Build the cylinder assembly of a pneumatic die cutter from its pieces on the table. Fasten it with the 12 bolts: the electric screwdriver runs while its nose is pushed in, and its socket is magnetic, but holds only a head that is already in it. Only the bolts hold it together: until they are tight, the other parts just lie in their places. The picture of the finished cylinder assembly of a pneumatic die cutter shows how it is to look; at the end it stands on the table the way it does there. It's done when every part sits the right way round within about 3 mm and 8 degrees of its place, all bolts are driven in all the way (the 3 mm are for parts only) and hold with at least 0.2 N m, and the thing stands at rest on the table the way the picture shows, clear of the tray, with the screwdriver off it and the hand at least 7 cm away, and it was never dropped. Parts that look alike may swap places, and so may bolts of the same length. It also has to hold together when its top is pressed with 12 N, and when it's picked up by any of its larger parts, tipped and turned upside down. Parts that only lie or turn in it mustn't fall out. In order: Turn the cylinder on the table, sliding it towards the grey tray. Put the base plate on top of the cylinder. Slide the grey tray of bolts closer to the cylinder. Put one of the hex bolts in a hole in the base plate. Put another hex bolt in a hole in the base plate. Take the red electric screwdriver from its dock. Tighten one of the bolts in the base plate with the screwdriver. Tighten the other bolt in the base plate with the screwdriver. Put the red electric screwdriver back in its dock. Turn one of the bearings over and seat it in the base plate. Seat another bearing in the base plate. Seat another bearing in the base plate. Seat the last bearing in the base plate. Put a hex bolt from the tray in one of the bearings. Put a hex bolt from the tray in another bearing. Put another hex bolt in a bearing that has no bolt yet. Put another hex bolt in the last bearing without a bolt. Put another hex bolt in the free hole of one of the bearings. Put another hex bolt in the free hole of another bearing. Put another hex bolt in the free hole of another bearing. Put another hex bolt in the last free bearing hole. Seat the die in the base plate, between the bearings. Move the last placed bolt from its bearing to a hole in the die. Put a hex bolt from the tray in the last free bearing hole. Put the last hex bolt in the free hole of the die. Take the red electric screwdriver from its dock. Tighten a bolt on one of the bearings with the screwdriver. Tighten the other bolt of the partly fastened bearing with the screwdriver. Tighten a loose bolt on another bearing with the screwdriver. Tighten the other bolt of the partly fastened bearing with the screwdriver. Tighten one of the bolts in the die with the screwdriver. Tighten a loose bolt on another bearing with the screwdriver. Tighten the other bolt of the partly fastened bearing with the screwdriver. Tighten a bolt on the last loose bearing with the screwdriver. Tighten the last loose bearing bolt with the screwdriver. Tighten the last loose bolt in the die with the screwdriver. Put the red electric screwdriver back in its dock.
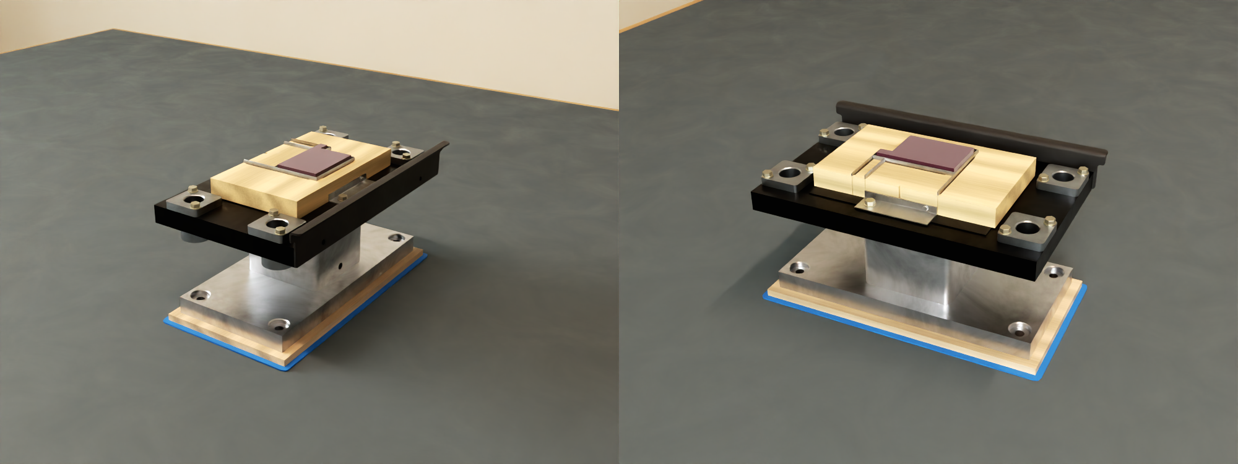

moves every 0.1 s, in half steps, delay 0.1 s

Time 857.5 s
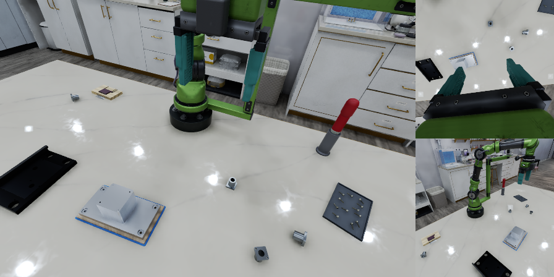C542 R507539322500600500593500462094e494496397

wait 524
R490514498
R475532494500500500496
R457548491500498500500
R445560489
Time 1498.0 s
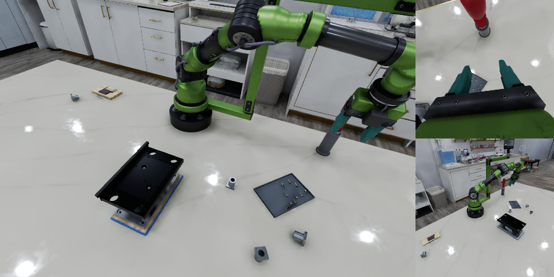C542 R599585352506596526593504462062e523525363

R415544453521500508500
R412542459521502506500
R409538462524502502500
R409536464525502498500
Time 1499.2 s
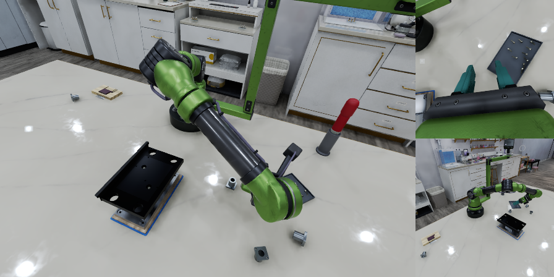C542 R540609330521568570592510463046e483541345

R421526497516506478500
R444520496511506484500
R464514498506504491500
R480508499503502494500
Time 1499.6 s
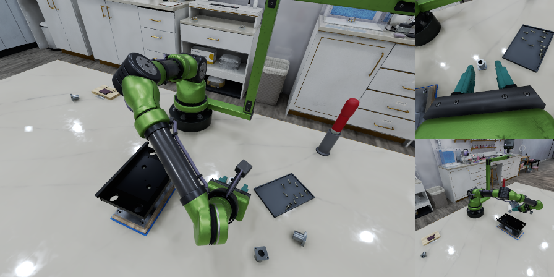C542 R525614329534557575591501458046e468548346

R488504500
hold
R498500500
hold
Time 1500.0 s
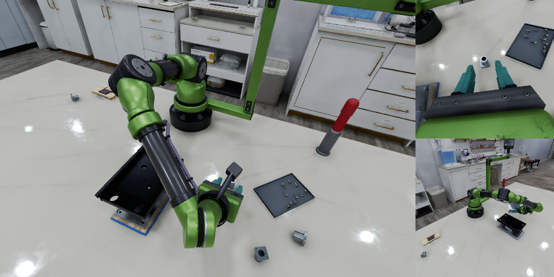C542 R523615329535556575591500458046e466550346

R500500500
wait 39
R501504504500500500485
R507512517
R511520528
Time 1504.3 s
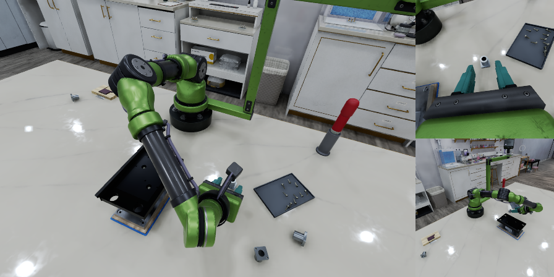C542 R523615330535556575591500458046e466550346

R513522531e487510502
R514518527
R509512518
R505508509
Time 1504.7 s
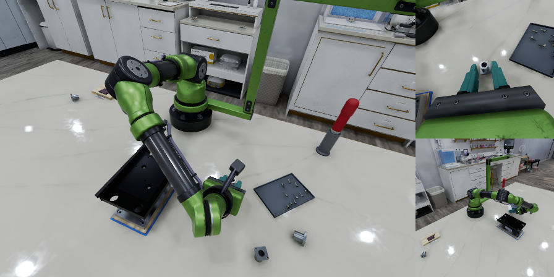C542 R526620336535556575591500458031e463551347

R501506506
R501504504502500500500
hold
hold
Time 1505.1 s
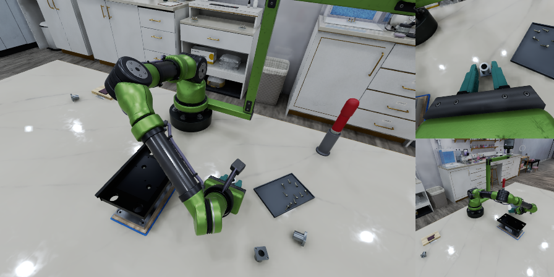C542 R526621337535555576591500458031e463551347

R500500500500500500469
hold
hold
hold
hold
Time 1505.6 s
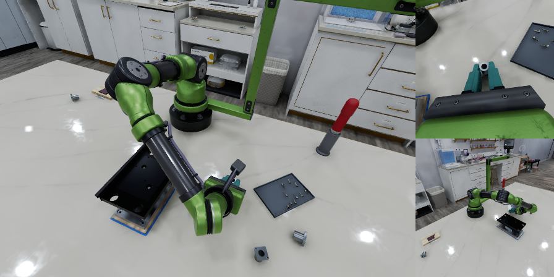C542 R526621337535555576591500458019e463551347

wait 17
R500498500
R502486500498502502500
R502470500493504507500
R500470500487508516500
R498480500484512522500
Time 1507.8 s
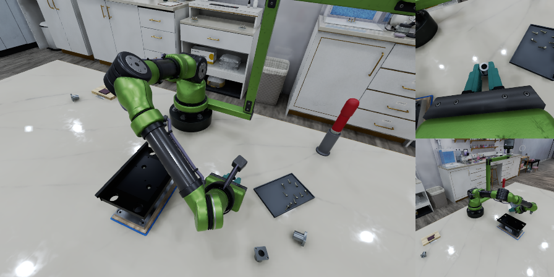C542 R527617337535558574590501457019e463548348

R498484500481514525500
R496484499481514527500
R496486499481514527500
R496490497481514527500
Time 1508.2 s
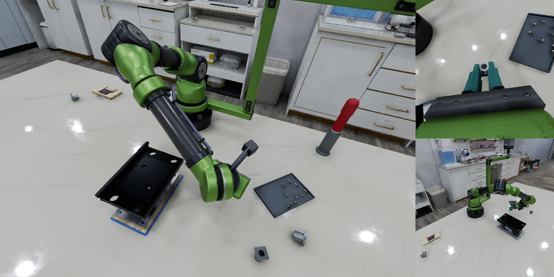C542 R526613337529573562584511447019e464535353

R497494495481514527500
R495494495480514525500e518458525
R494494497480514525500
R494494497481514527500
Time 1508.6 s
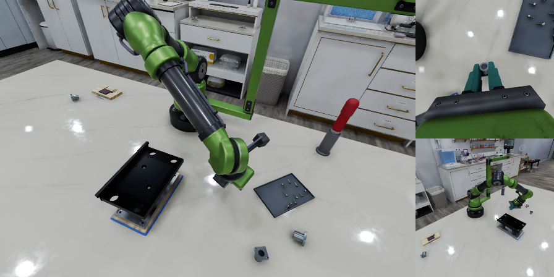C542 R525612337519586547575519436019e468524359

R494496497481512527500
R496498497479512527500
R494500497479514527500
R494500499481514527500
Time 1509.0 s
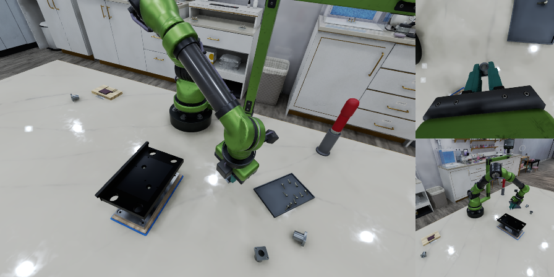C542 R524611336506594534565522428019e475515365

R492500499481514527500
R494502499479514527500
R494504499479514527500
R494504499481514527500
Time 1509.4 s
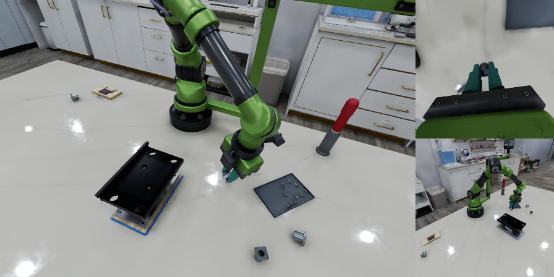C542 R523611336487597518550522417019e484510369

R494504499481514527500e534496502
R496504499479514527500
R494506499479514527500
R494508501481514527500
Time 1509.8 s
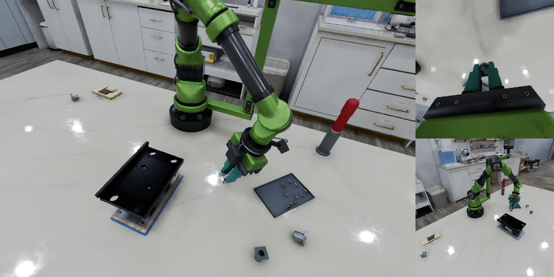C542 R521612336468595506537518409019e492509370

R494510501481514527500
R494510501479514527500
R494512501479514527500
R493516503481512525500
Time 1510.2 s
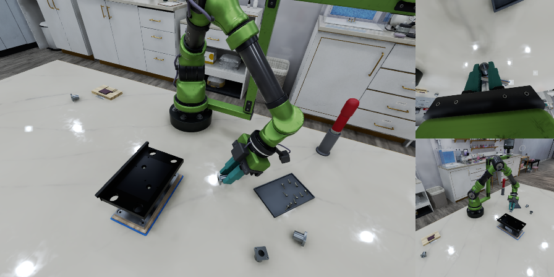C542 R520614336449586496524510403019e502511368

R493518503484512522500
R496520501487510518500
R500522500492506511500
R502524500
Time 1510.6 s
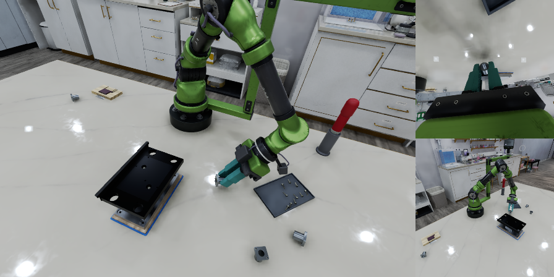C542 R519618336435576491514501401019e511516365

R500518500
R500508500
R500504500
R500502500500500500519
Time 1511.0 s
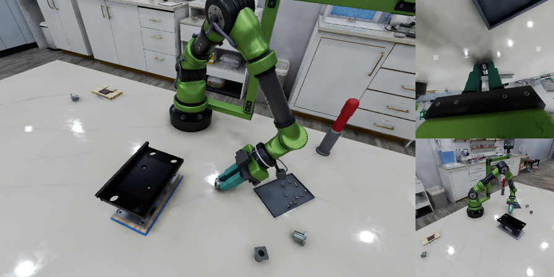C542 R519622336434574491513500401019e513519363

hold
hold
hold
hold
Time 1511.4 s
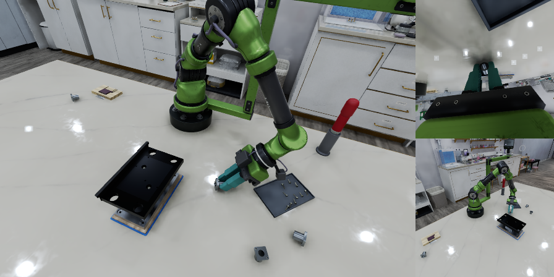C542 R519622336434574491513500401021e513519363

hold
hold
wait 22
R510490502
R522472504500500498500
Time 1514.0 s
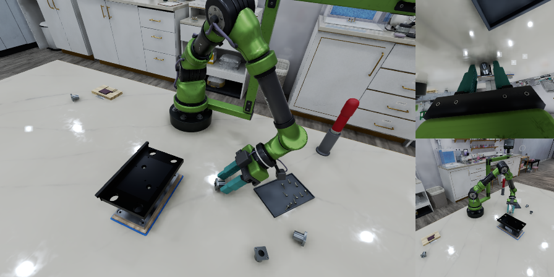C542 R519622336434574491513500401038e513519363

R520460501502500488500
R506458499504500474508
R492462499506500466500e429452535
R484468499506500465500
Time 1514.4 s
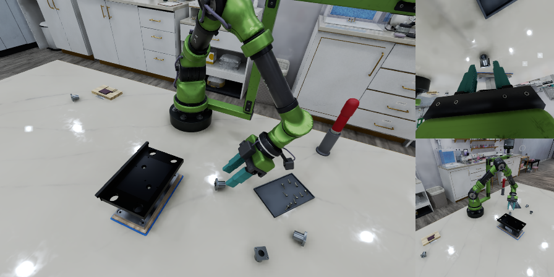C542 R522614336444583493513500401038e508513368

R480476499504500464500
R480484497504500464500
R480490497506500465500
R482492497506500465500
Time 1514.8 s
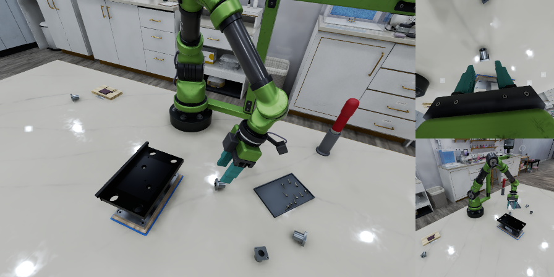C542 R518609336465594495513500401046e494504377

R484496497504500464500
R484500497504500464500
R484502497506500465500
R486504498506500465500e442506506
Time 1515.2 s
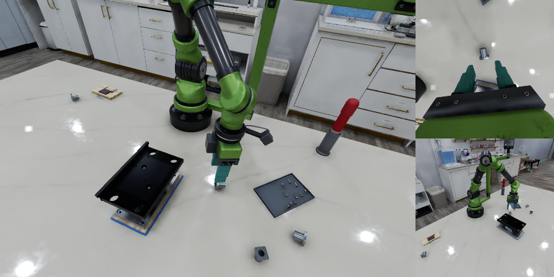C542 R514609335495600499513500401046e484501384

R486510498504500464500
R482518497504500464500
R484520497506500466500
R486520498505500470500
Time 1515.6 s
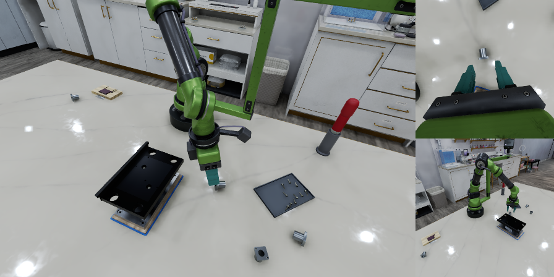C542 R511611335522597503513500401046e470504384

R490516498502500478500
R494510501500500488500
R496506501501500494500
R498504502503500496500
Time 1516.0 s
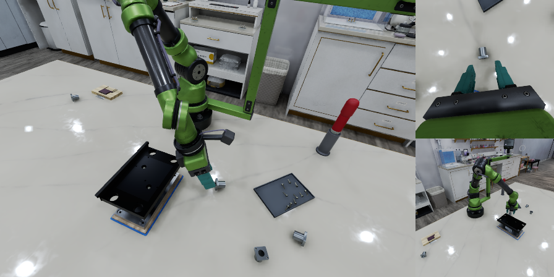C542 R509614335536593505514500401046e459509382

R498502500
hold
hold
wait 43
R500502500500500498489
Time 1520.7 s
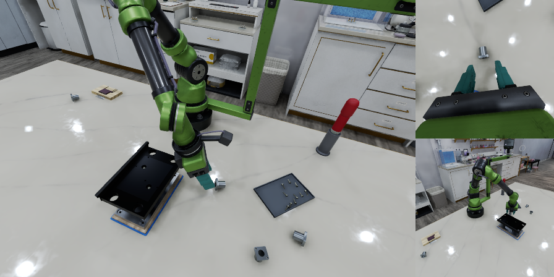C542 R509615335537593506514501401046e458510382

R506516503
R511530504498502500500
R512534502
R512530500
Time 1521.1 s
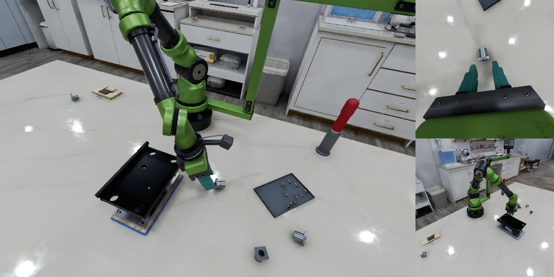C542 R510619335537593505513500401035e458511380

R510522502
R506514501
hold
R500504500
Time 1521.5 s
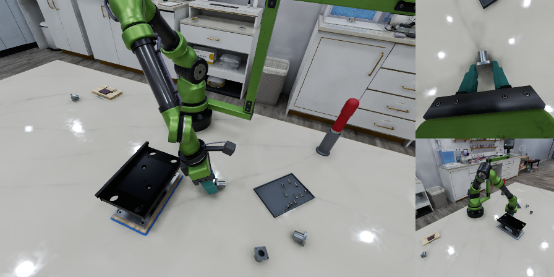C542 R512623335537593505513500401035e458514376

R500502500
R502502500
R502500498500500500465
hold
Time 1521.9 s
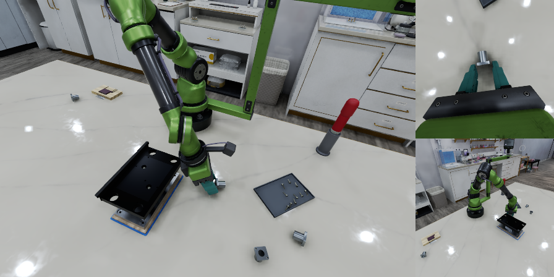C542 R512624335537593505513500401035e458514375

R500500500
hold
hold
hold
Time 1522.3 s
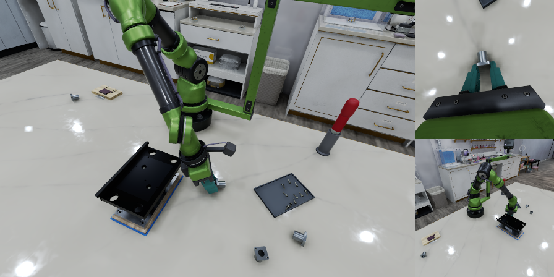C542 R512624335537593505513500401026e458514375

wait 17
R498492500
R496470497
R489444494501502506500
R473422491503506517500e534452552
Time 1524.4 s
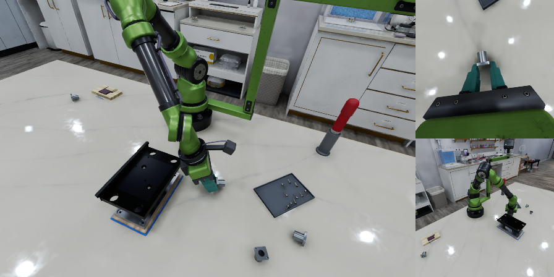C542 R512621335537593504513500401025e459512377

R458412485504510525500
R449416477505512531500
R444426474506512536500
R443438476506512536500
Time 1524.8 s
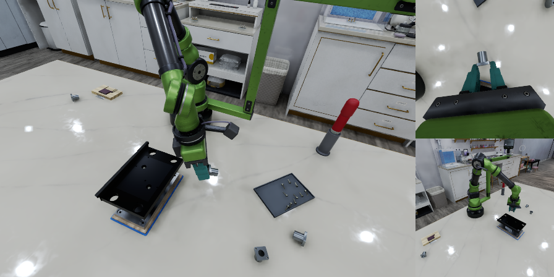C542 R504603332521598505506504400025e469502388

R441446478504512535500
R441454480504512535500
R443458478504512535500
R441464478504512537500
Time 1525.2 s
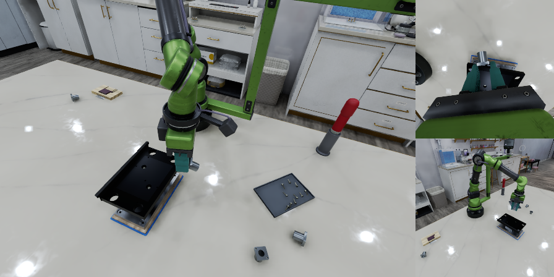C542 R491591327495600508495508400025e476500390

R441470478504512537500
R441478478506510536500
R441486478506510536500
R441490478504512535500
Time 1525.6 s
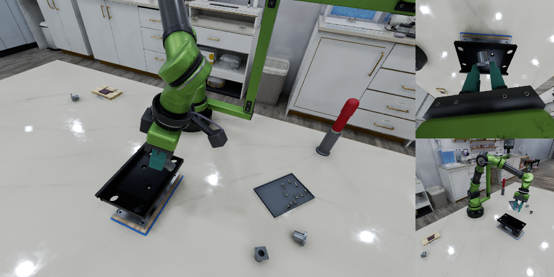C542 R478584322470594513484508402025e478501385

R443492478504512535500
R443498480504512535500e499524457
R441508480504512535500
R438522481504512535500
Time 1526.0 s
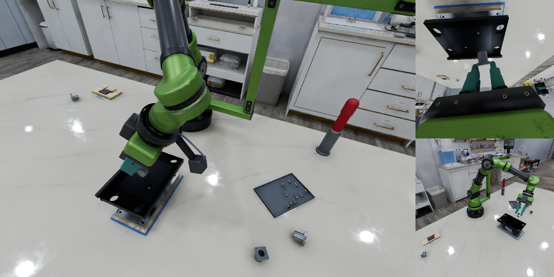C542 R465582317447583520473506404025e478506376

R442534482504510533500
R454542484503508529500
R468542488503506521500
R485534495500502510500
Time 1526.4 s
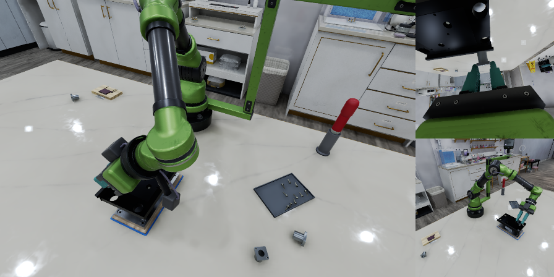C542 R454588314432569527465502406025e479514365

R496524501
R500514502
R502508500
hold
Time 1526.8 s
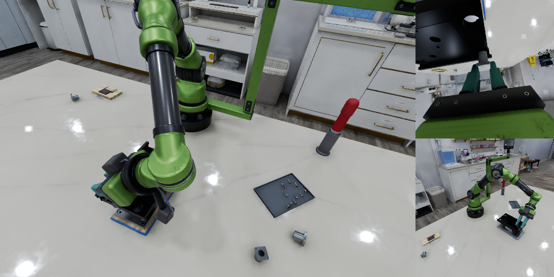C542 R451595313428564528464500407025e479517362

hold
hold
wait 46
R500502500
R502504498
